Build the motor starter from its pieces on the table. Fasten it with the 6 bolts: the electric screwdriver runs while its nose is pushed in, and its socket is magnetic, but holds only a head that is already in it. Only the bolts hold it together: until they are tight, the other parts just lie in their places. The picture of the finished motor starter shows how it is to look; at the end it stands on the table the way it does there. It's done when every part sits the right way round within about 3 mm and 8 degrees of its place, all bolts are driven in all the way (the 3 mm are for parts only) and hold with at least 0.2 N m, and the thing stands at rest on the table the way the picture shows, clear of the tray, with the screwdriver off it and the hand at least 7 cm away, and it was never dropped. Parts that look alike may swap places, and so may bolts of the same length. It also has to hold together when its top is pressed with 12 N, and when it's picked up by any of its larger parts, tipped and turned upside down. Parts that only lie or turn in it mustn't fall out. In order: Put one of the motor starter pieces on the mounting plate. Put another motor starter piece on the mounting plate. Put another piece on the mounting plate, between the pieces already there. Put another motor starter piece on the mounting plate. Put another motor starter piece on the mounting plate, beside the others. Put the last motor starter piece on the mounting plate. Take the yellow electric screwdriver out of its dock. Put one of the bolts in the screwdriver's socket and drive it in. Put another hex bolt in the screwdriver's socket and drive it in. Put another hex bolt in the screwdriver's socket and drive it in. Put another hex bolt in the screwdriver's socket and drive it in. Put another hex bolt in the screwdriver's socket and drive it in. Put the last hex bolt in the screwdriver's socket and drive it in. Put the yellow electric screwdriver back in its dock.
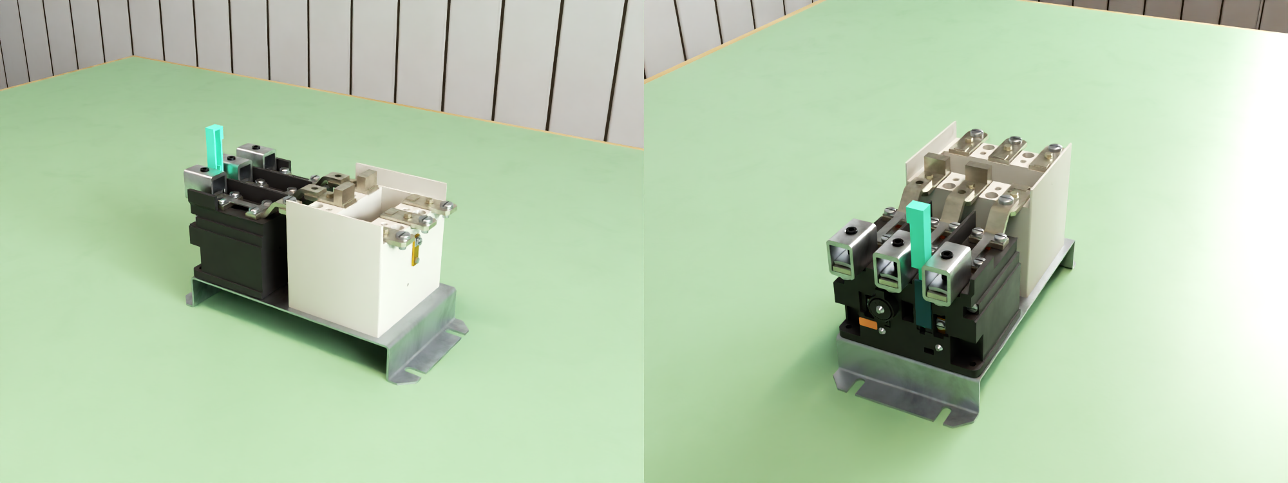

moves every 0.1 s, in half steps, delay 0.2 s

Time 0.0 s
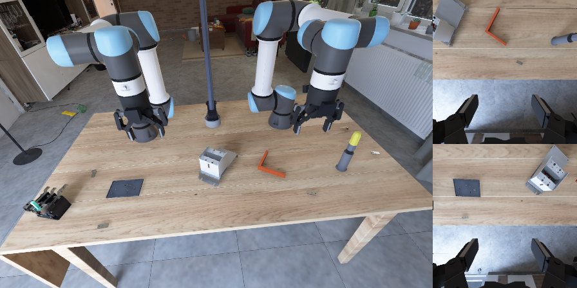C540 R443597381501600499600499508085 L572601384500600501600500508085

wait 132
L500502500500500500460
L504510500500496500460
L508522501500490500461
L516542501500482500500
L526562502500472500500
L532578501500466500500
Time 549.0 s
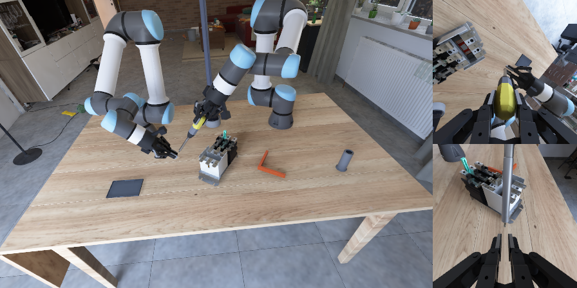C540 R448652419571571504508499400011 L481610419443582500433453443030

L503492508525462492500
L505488508529452488500
L505488508531446486500
L503486510531442486500
L505488510531440486500
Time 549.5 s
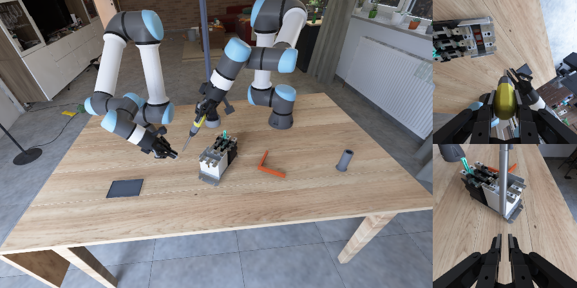C540 R448652419571571504508499400011 L482608421451587499452473416030

L505488510529438486500
L505490512529438486500
L505492514525438486500
L505496514523436486500
L505496514521436486500
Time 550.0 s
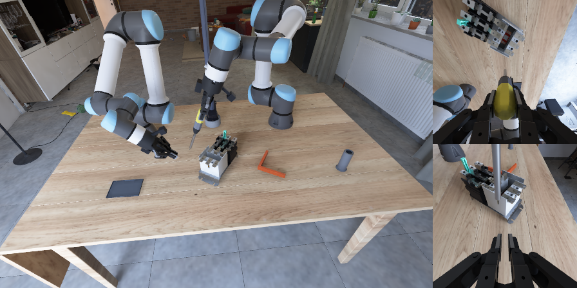C540 R448652419571571504508499400011 L483605424464593500506502400030

L507498515521434486500
L507496515519434485500
L507496515517434485500
L507496515513434487500
L505498516513432485500
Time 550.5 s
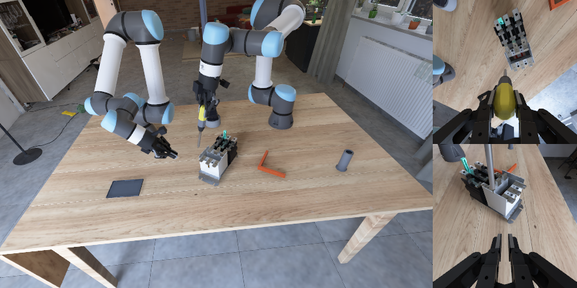C540 R448652419571571504508499400011 L485605428479598500563514424030

L505496514511432485500
L507496515509434485500
L507498515505436486500
L505504512503442488500
L503512510503454490500
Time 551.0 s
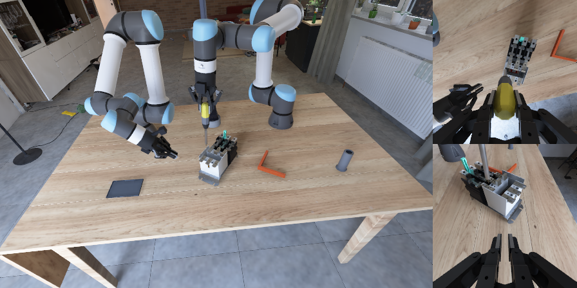C540 R448652419571571504508499400011 L487604432493600500597507477030

L504520506503470492500
L500522504500484496500
L500518502
L500510500
hold
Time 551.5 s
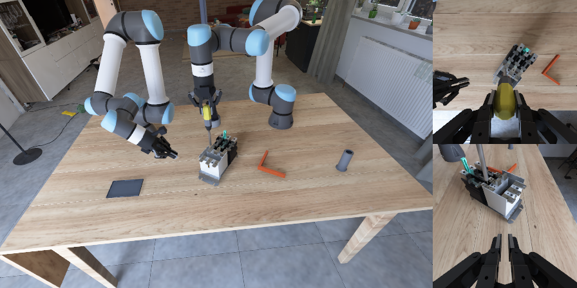C540 R448652419571571504508499400011 L487609434500600500600500508030

L500500500
hold
hold
hold
hold
hold
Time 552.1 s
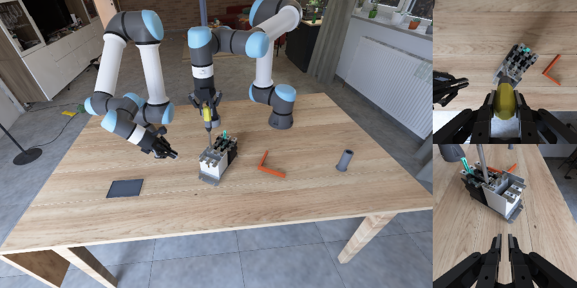C540 R448652419571571504508499400011 L487610434500600500600500508030

hold
hold
hold
hold
hold
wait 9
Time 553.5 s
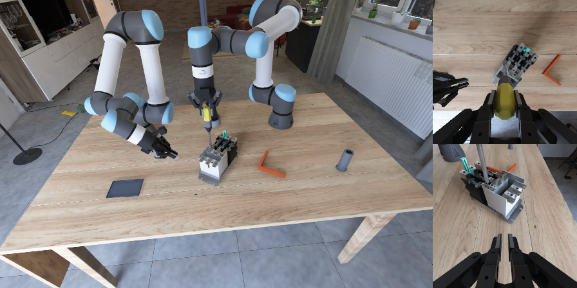C540 R448652419571571504508499400011 L487610434500600500600500508030

hold
hold
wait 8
L500500500
L500504502
L500506502
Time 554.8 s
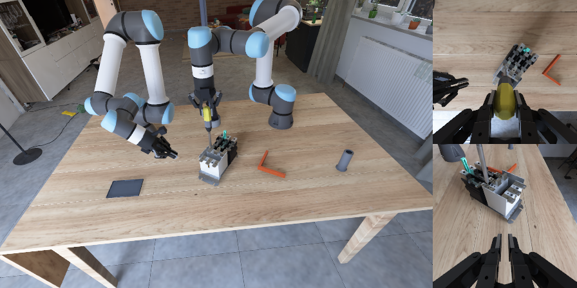C540 R448652419571571504508499400011 L487610434500600500600500508030

L500506502
L500504500
L500502500
hold
L500500500
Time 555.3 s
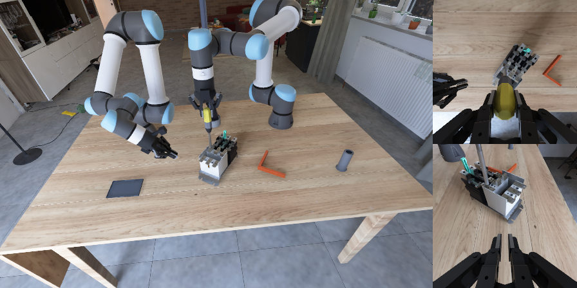C540 R448652419571571504508499400011 L487611435500600500600500508030

hold
L500500500
hold
L500500500
L500502500
L500502500
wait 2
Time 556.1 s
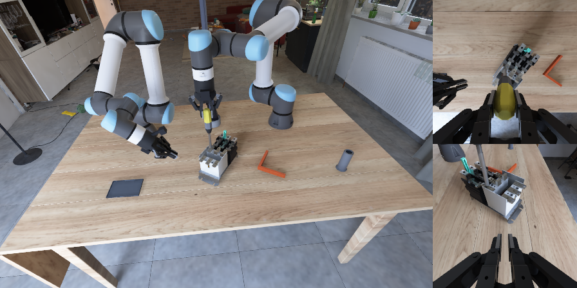C540 R448652419571571504508499400011 L487612435500600500600500508030

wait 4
L500500500
L500504500
L500508500
L500508500
L500508500
L500510500
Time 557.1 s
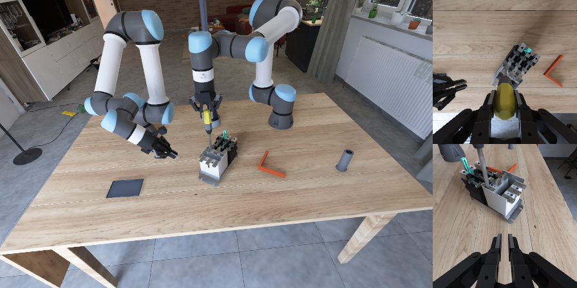C540 R448652419571571504508499400011 L487614435500600500600500508030

hold
hold
L500508500
hold
L500508500
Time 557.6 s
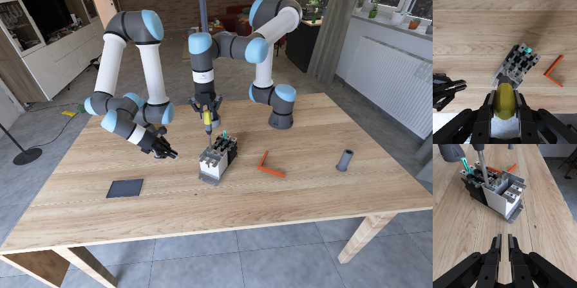C540 R448652419571571504508499400011 L487614435500600500600500508030

hold
L500508500
hold
L500508500
hold
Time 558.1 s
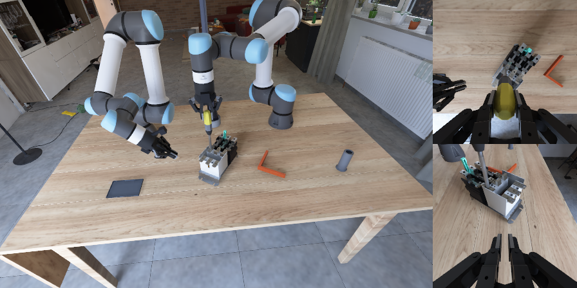C540 R448652419571571504508499400011 L487615435500600500600500508030

L500508500
hold
L500508500
hold
hold
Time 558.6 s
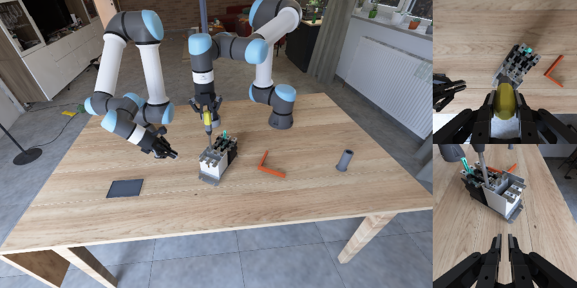C540 R448652419571571504508499400011 L487615435500600500600500508030

L500508500
hold
hold
hold
L500508500
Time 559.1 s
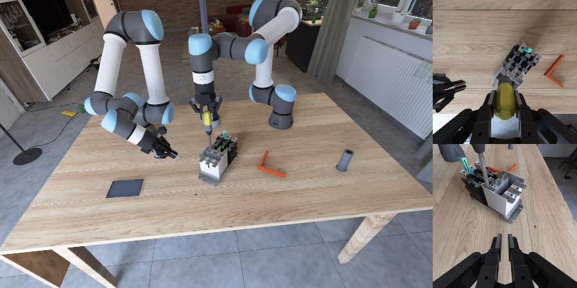C540 R448652419571571504508499400011 L487615435500600500600500508030

hold
hold
hold
L500508500
hold
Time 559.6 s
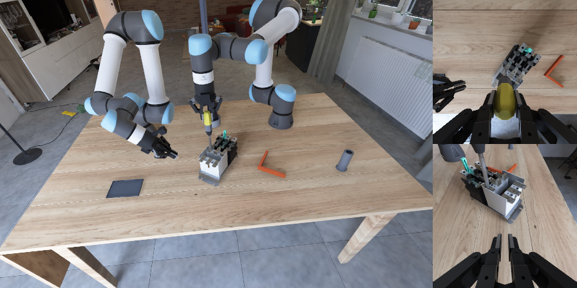C540 R448652419571571504508499400011 L487615435500600500600500508030

hold
hold
L500508500
hold
hold
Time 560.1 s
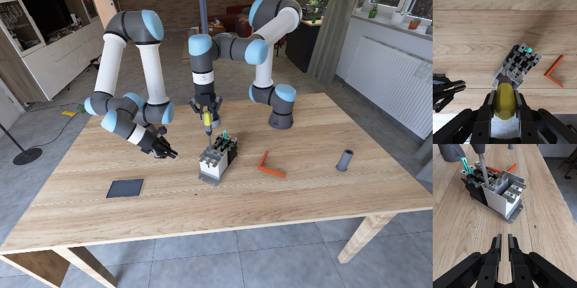C540 R448652419571571504508499400011 L487615435500600500600500508030

L500508500
hold
hold
hold
hold
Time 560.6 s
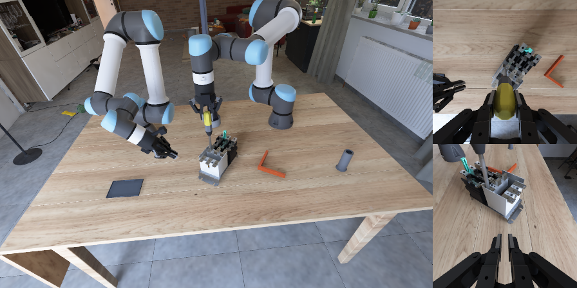C540 R448652419571571504508499400011 L487616435500600500600500508030

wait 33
R498498500
R488494499 L500504500
R476486498 L500498500
R456478496 L500490500
R440470495 L500480500
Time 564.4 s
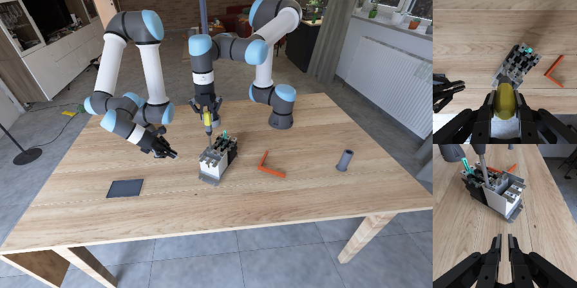C540 R447651419571571504508499400011 L487615435500600500600500508030

R434466493 L502462500
R438468495 L508450501
R452476496 L524454498
R470484498 L547462494
R486494497 L571474492500502500500
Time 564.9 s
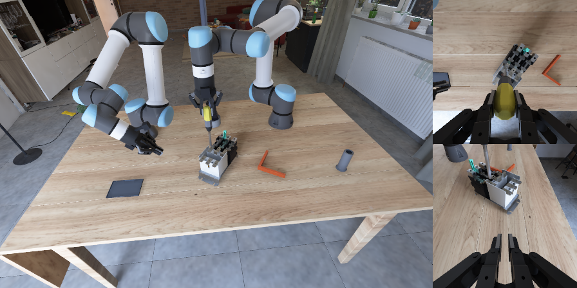C540 R432644418571571504507498400011 L488608435500600500600500508030

L587486493
R500500500 L599496494
L605498492500502498500
L605498492
L605498490500502498500
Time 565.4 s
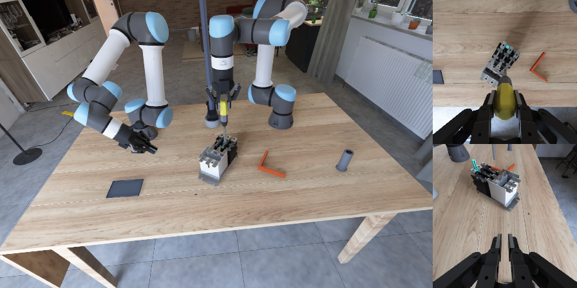C540 R428642417571571504508499400011 L508603433499600500600501507030

L605498492
L603500492500502498500
L603500492
L605498492500502498500
L605496490
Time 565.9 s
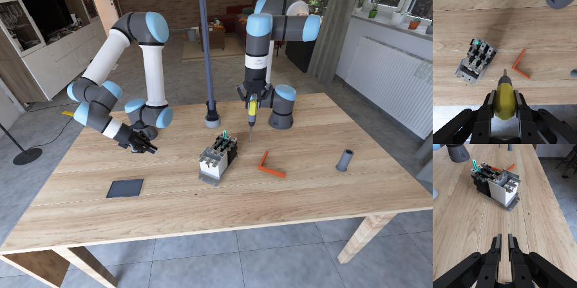C540 R428642417571571504508499400011 L536603431499600500600501505030

L601496490500502498500
L603500490
L605500490500502498500
L607500491500502498500
L605498490500502498500
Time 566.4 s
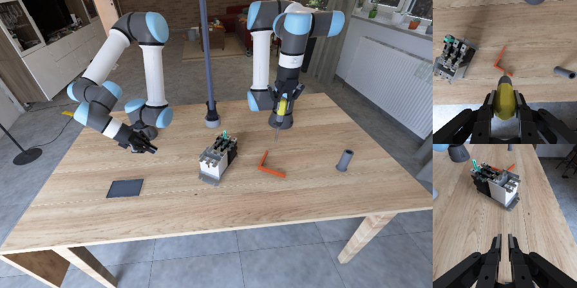C540 R428642417570571504508499400011 L564603428499600500600501503030

L605498490500502498500
L605498490
L605498490500502498500
L605498490
L605498490500502498500
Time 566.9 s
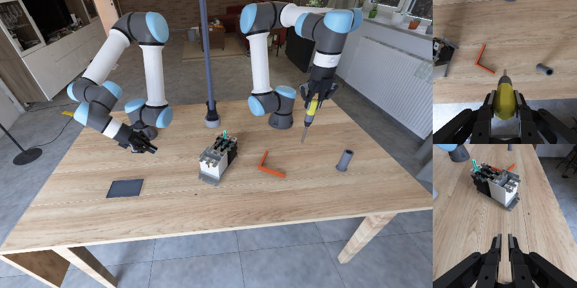C540 R428642417570571504508499400011 L592603426498600500600502502030

L605498490500502498500
L605498490500502498500
L603500492500502498500
L597504492
L587508491
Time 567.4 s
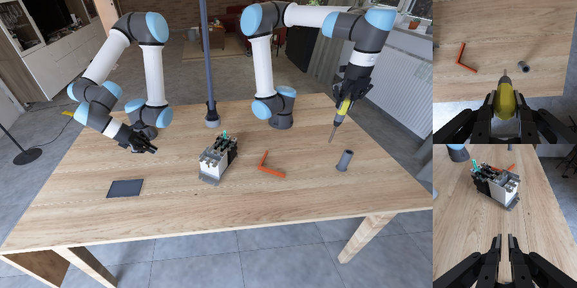C540 R428642417570571504508499400011 L620603423498600500600502500030

L567516493500502498500
L544520496
L520520498
L506516498
hold
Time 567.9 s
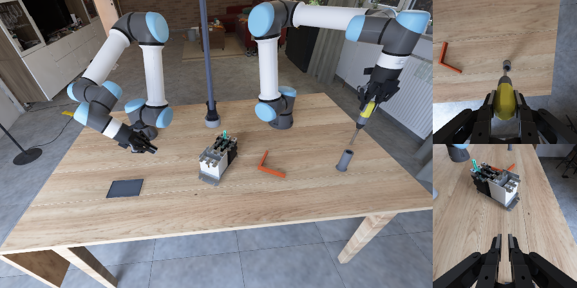C540 R428642417570571504508499400011 L640606422499600500600501498030

hold
hold
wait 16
L500502500
L502506500
L502516500
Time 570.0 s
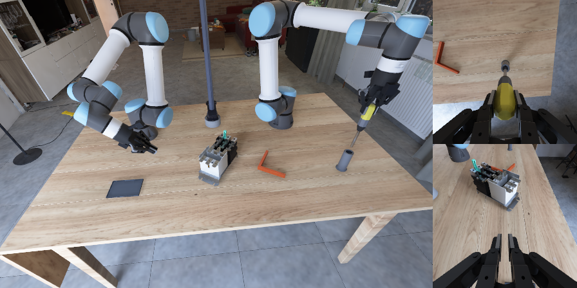C540 R428642417570571504508499400011 L641608422499600500600501498030

L502526500
L500540500
L500552500
L500560500
L500562500
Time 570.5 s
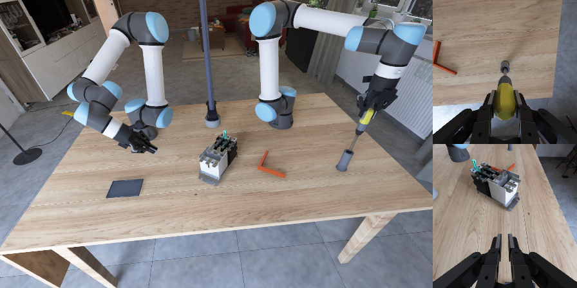C540 R428642417570571504508499400011 L642615422499600501600501498030

L500562500
L500560500
L500552500
L500542502
L500530502
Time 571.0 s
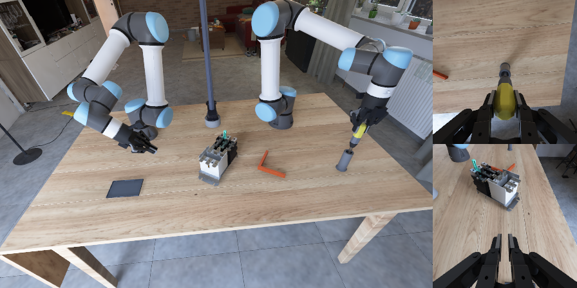C540 R428642417570571504508499400011 L642632421499600501600501498030

L500520500
L500512498
L500506500
L500502500
hold
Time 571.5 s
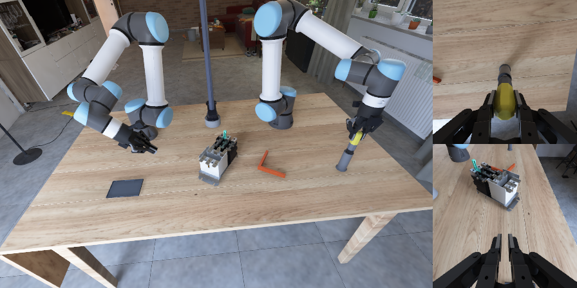C540 R428642417570571504508499400011 L642640422499600500600501498030

L500500500
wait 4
L502500500500500500526
hold
hold
L498500500
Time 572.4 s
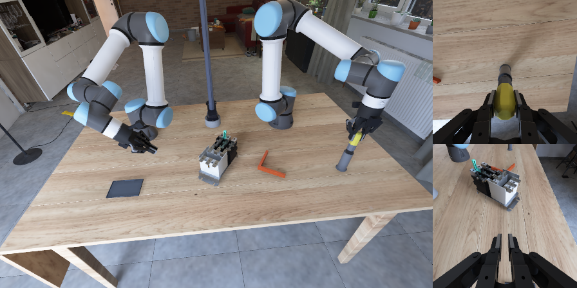C540 R428642417570571504508499400011 L642641422499600500600501498038

hold
L500494500
L500486500
L500474500
L500464500
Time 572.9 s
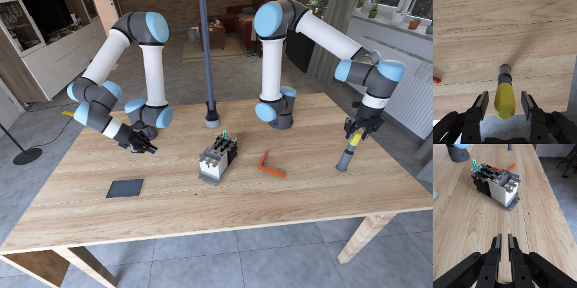C540 R428642417570571504508499400011 L642640422499600500600501498056

L500450498
L498440500
L498434500
L500440500
L500456500
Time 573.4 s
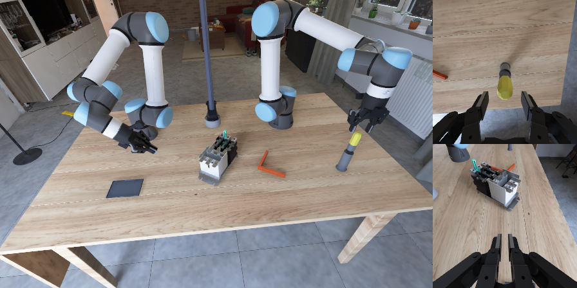C540 R428642417570571504508499400011 L641629421499600500600501498056

L500472500
L500486500
hold
hold
hold
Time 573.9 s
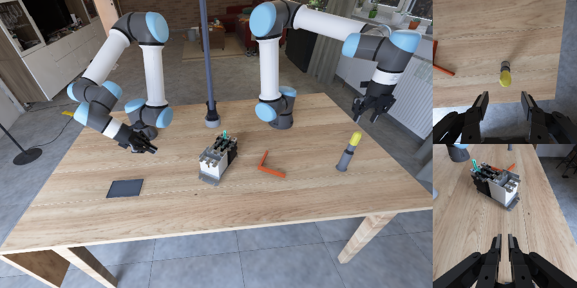C540 R428642417570571504508499400011 L641618421499600500600501498056

hold
hold
hold
hold
hold
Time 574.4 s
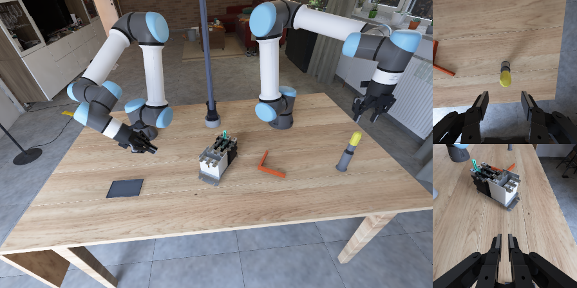C540 R428642417570571504508499400011 L641618422499600500600501498056

hold
hold
hold
hold
hold
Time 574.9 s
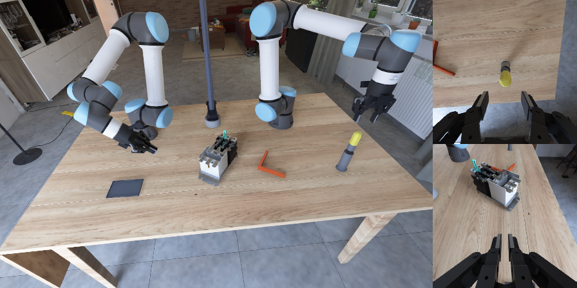C540 R428642417570571504508499400011 L641618421499600500600501498056

done
